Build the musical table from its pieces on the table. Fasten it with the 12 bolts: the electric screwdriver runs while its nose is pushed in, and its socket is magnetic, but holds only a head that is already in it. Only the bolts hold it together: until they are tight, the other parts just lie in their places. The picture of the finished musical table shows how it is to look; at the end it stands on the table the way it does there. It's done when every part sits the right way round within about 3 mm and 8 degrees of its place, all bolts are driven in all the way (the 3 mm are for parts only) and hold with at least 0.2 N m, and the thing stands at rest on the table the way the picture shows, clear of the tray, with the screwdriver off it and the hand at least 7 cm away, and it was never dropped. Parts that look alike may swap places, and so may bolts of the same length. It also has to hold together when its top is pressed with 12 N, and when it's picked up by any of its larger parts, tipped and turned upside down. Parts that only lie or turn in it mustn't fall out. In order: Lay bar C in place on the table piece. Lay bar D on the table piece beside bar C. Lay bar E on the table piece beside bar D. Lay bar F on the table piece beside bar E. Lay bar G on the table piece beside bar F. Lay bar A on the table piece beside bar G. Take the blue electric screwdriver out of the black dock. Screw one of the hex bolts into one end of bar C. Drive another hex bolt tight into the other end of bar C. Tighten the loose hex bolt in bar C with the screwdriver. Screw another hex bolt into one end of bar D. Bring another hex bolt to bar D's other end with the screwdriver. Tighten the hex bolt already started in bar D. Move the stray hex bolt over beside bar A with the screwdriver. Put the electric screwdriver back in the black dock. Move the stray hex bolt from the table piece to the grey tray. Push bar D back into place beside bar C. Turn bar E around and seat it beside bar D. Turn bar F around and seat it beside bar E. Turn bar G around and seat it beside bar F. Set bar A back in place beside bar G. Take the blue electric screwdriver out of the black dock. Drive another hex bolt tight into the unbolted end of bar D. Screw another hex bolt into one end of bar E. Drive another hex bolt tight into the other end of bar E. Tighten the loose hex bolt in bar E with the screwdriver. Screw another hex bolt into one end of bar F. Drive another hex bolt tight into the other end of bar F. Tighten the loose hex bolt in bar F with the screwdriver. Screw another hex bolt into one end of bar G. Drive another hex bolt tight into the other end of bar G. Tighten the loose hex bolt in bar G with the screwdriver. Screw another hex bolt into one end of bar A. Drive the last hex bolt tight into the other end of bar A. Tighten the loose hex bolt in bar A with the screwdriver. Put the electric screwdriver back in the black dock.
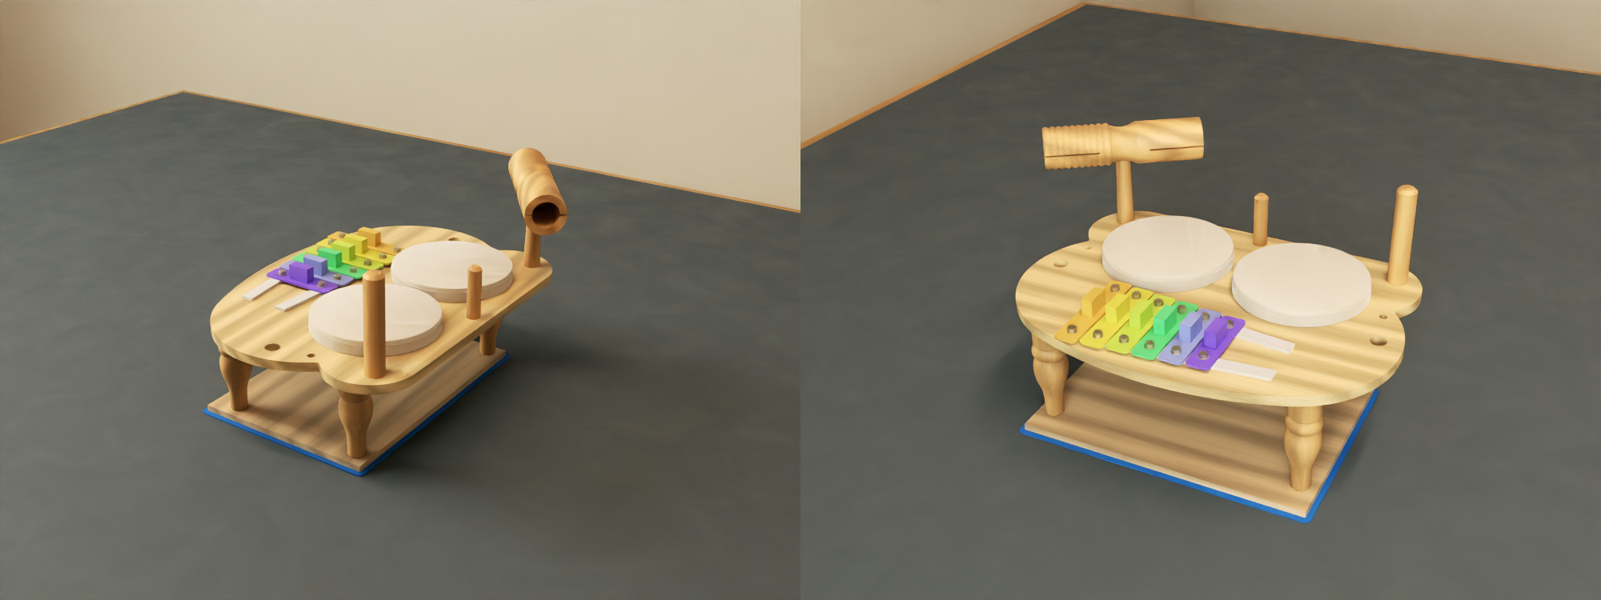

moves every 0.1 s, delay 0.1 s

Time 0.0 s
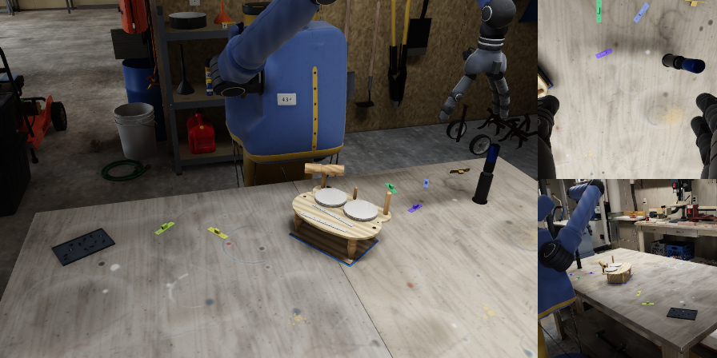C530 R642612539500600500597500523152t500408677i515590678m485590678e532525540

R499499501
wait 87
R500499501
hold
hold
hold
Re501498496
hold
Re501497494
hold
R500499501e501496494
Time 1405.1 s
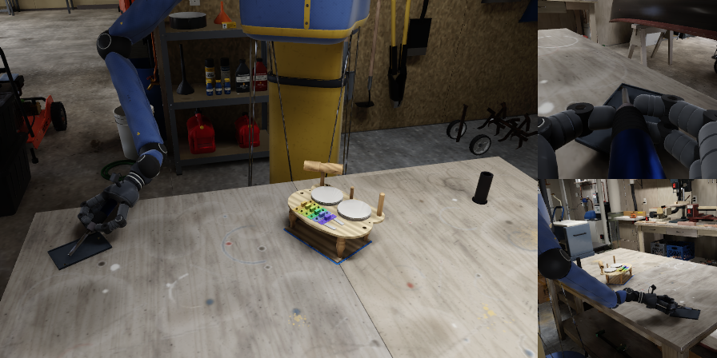C530 R372686503454531417413500548014t500479658i515516660m485516660e363590647

hold
R501498500t500517490
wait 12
R501498501
Ri500486492
hold
hold
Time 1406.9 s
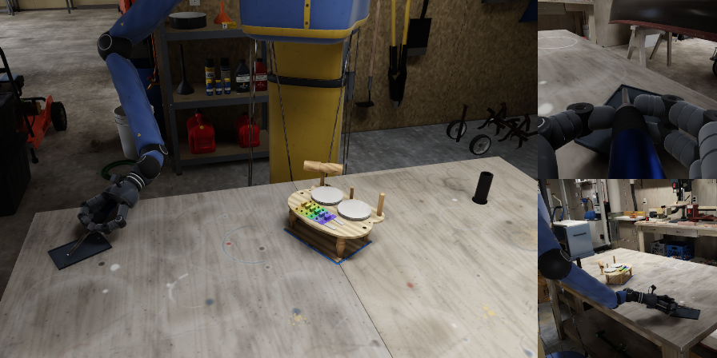C530 R372686502454530417413499549014t500479658i515516660m485516660e364591646

hold
hold
hold
hold
hold
hold
hold
hold
hold
hold
hold
Rm500485492
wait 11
R502496501
R502488500
R500479499502498500500
R494478498507492497500e472465509
R487480497513487495500
R485481497517484495500
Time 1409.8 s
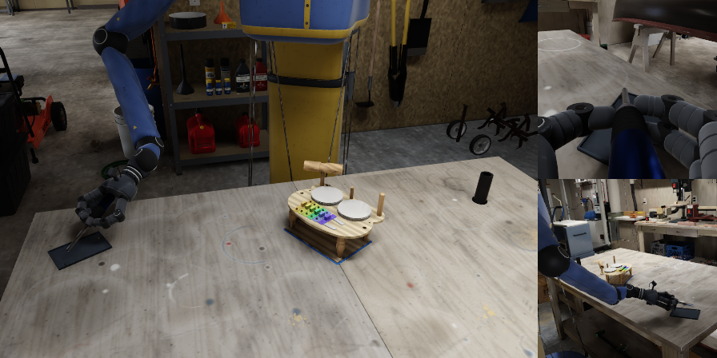C530 R371680501458534416410499544014t500479658i515516660m485516660e358584649

R487482497518483495500
R487482495519483495500
R487482492520482496500e478454493
R489483490521481498500
R490484488522481499500
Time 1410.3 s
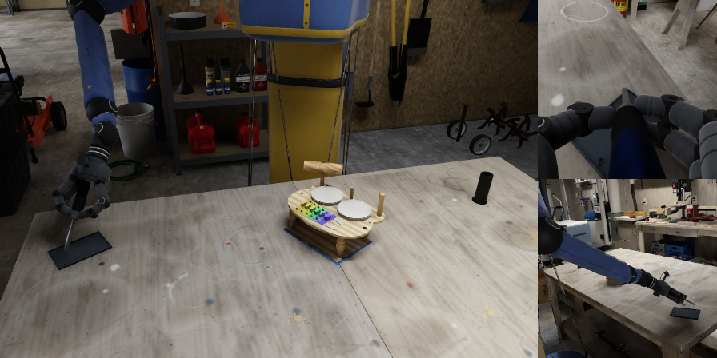C530 R364672498486562423401496515014t500479658i515516660m485516660e342557652

R491484486522482500500
R492486484522482502500t500516491e502480453
R495487483522482504500
R497487483521482505500
R500488483521482506500
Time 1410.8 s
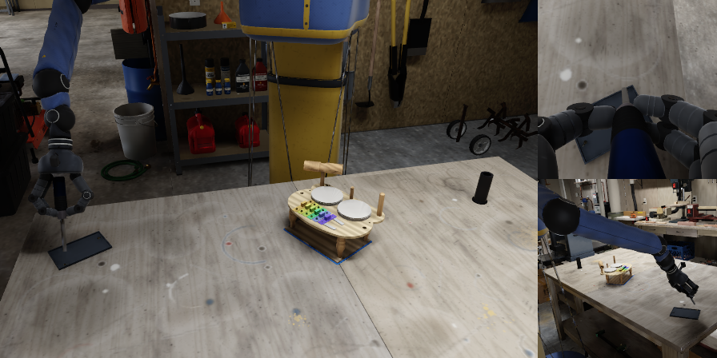C530 R360667491505586449402494479014t500479658i515516660m485515660e341545633

R503490483521482508500
R507491482520483510500e532486423
R509493483519483511500
R508494487515481510500
R506495492510478508500
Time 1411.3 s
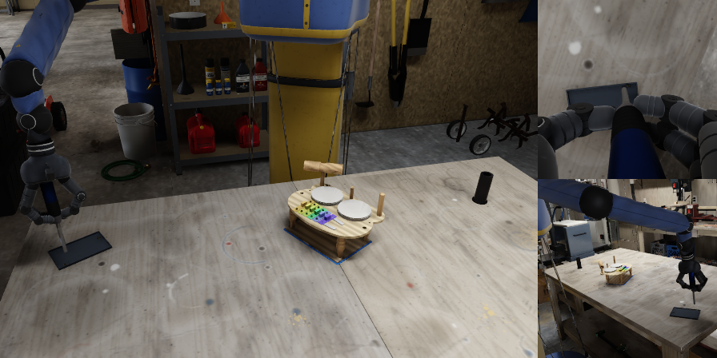C530 R361664482503599483416494446014t500479658i515515660m485515660e353538598

R502495496506475506500
R500496498503474503500e511491482
R500497499501474501500
R500497500500474501500
R502497499500474501500
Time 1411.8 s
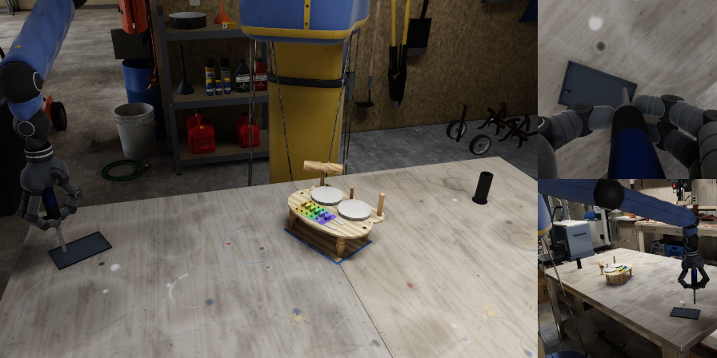C530 R362663479500600493450494414014t500479658i515515660m485515660e359533586

R502497499500474501500
R502496499500474501500e507493490
R500496499500474500500
R501497499500474500500
R501498500500474500500
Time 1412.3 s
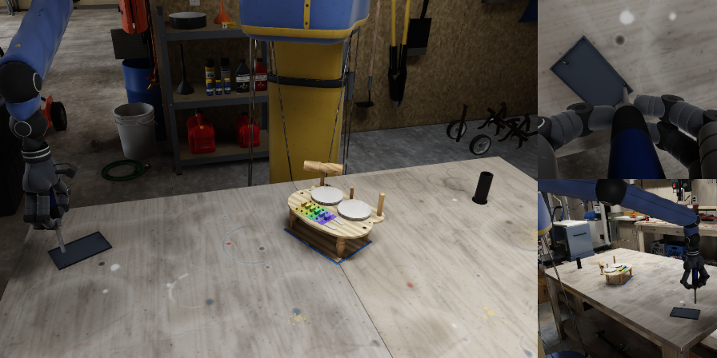C530 R362663478503600493503493400014t500479658i515515660m485515660e361528582

R501497499500474501500e509494487
R501497499500474501500
R501496498500474500500
R501497499500474500500
R502497499500474501500
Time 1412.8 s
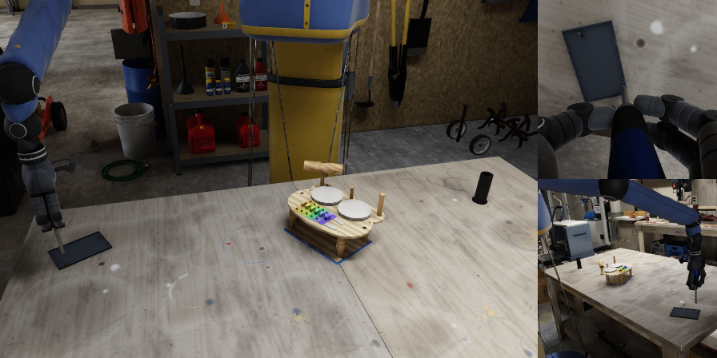C530 R362663477505600495546493412014t500479658i515515660m485515660e362525579

R501497499500474501500
R500497498501474500500e514495483
R501498499501474500500
R502497499500474501500
R501496499500474501500
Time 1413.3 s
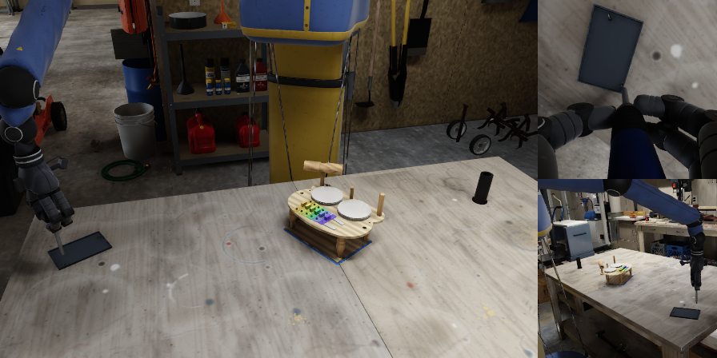C530 R362663476506600499586494450014t500479658i515515660m485515660e367520572

R501498499500474500500
R500498498500475500500
R500498498500475500500e517506485
R502498498500474501500
R502498499500476501500e515508488
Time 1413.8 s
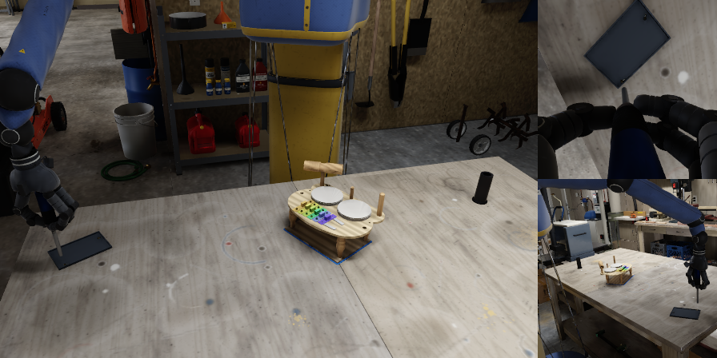C530 R362663474507600502599494492014t500479658i515515660m485515660e371518568

R502498499500480501500
R501501498500487500500
R501504498500493500500
R501504499500497500500
hold
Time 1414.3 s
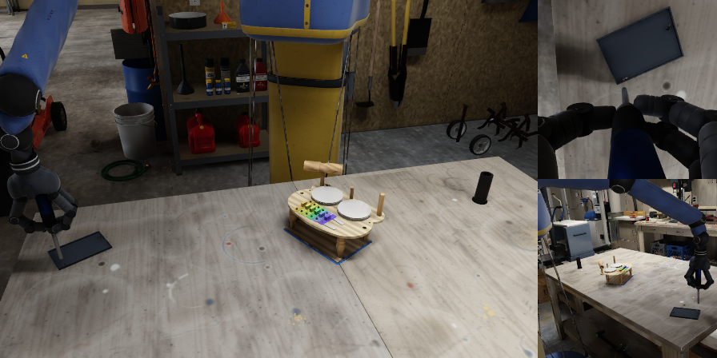C530 R362665473506600504597494524014t500479658i515515660m485515660e375520564

hold
hold
hold
hold
hold
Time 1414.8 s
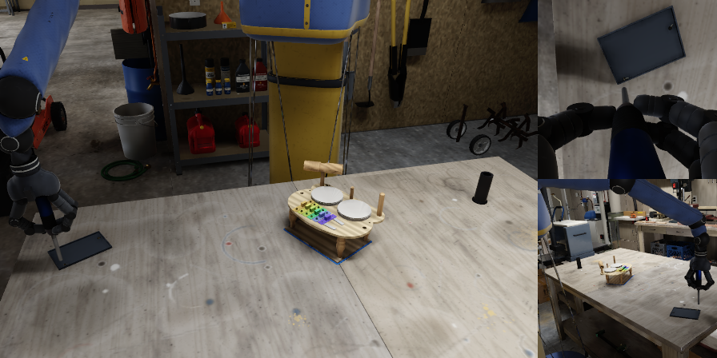C530 R362666473505600504597494525014t500479658i515515660m485515660e376520564

hold
hold
Rm500485491
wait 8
R501498502
R501500504
R501501506
R501502506t500516492
R500502506
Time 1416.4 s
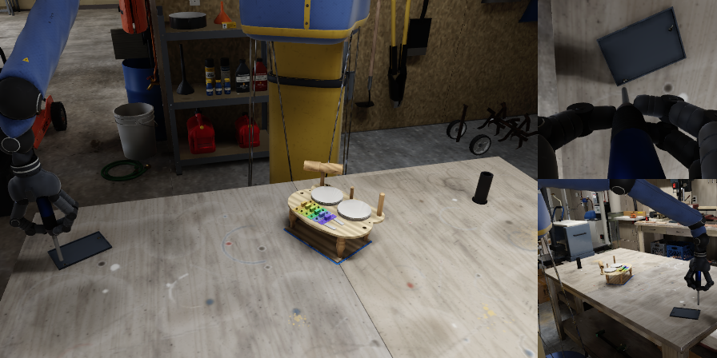C530 R361667474505600504597494525014t500479657i515515660m485515660e375520564

R500501505
R501501505
R501501504
R501502504
R501501503
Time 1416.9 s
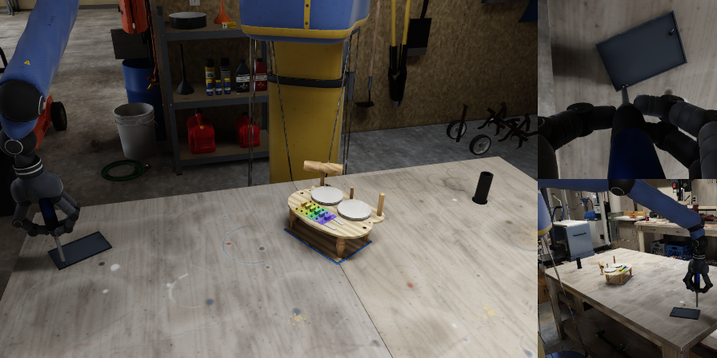C530 R361669476505600504597494525014t500479658i515515660m485515660e374522566

R501501503
R500501502
R500502501
R501501500
R501500501
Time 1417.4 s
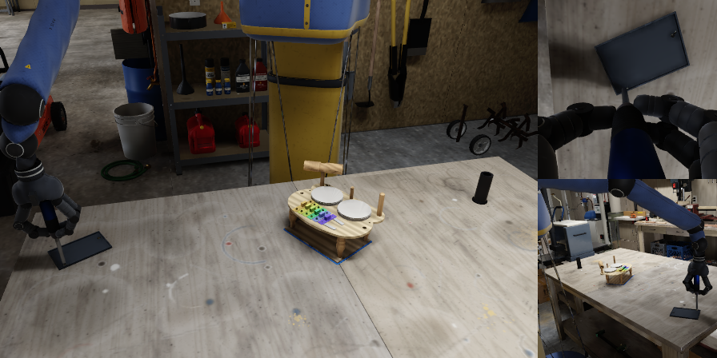C530 R361671477505600504597494525014t500479658i515515660m485515660e374523566

hold
R501499502
R501499501
R501499501
R501499501
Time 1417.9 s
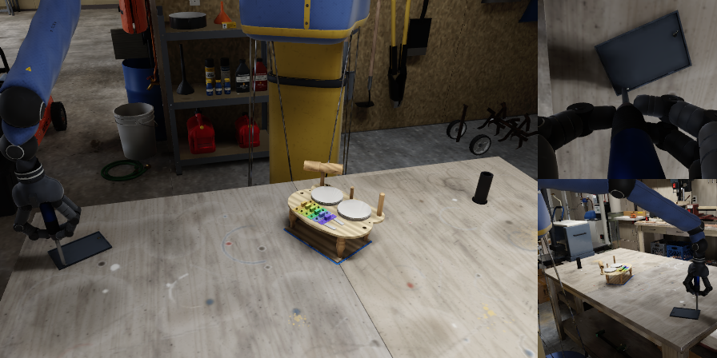C530 R360672477505600504597494525014t500479658i515515660m485515660e375524565

R502499501
R502496501
hold
hold
hold
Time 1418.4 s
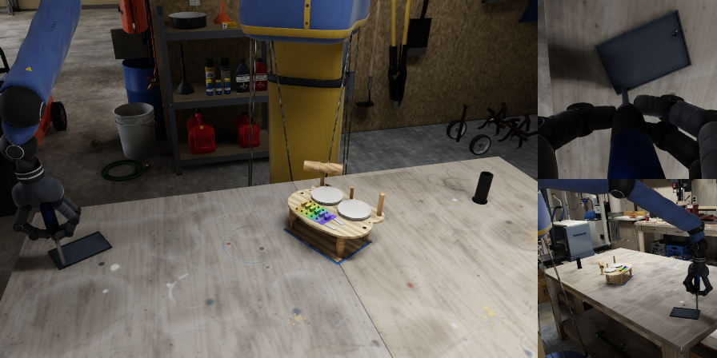C530 R361672476505600504597494525014t500479657i515515659m485515660e375524565

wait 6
R501498502
R499497505
R498497507500501500500
R499497508500504500500
R501498507500510500500
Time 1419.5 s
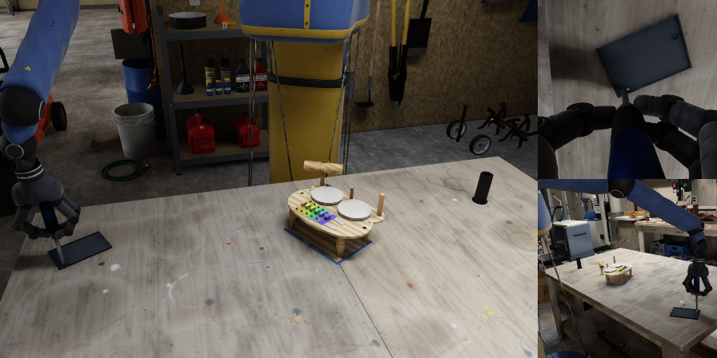C530 R360672478505600504597494524014t500479657i515515659m485515660e374524567

R501498505500518500500
R502498503500523500500
R502498502500524500500
R503497501500524500500
R502497502500524500500
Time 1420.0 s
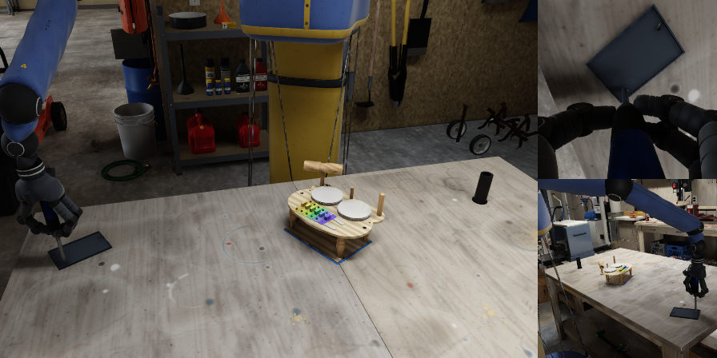C530 R360672479506600502599494491014t500479657i515515659m485515660e370527571

R501497502500524500500
R501497501500524500500
R502498502500524500500e501509502
R502498502500524500500
R502497501500524500500
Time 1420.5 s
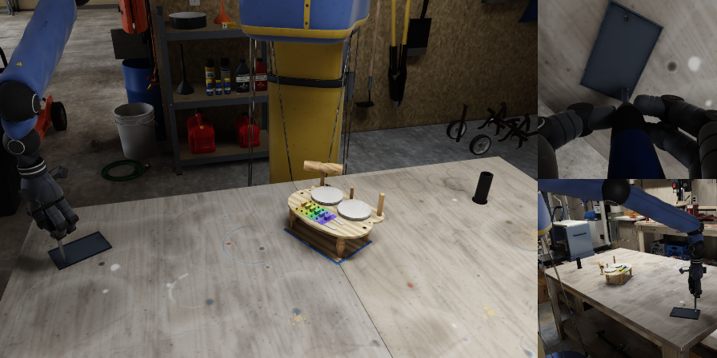C530 R360673480506600499582494443014t500479657i515515659m485515660e366531577

R502497501500524500500
R502497501500524500500
R503497502500524501500
R503497502500524501500
R502498503499524500500
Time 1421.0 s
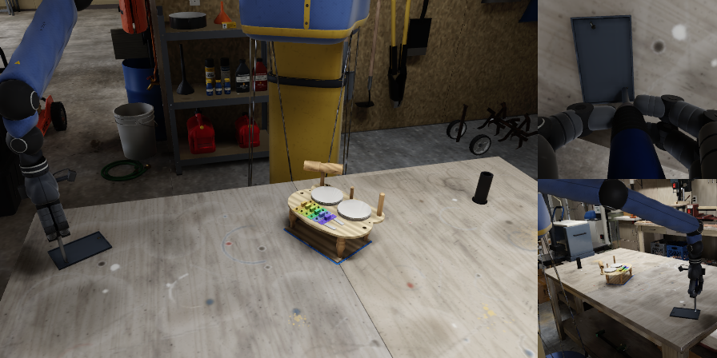C530 R361672480505600497552495415014t500479657i515515659m485515660e364534580

R502499503499524500500e502508502
R501498501500524500500
R502497499500524500500
R502498501500524500500
R502498501500524500500
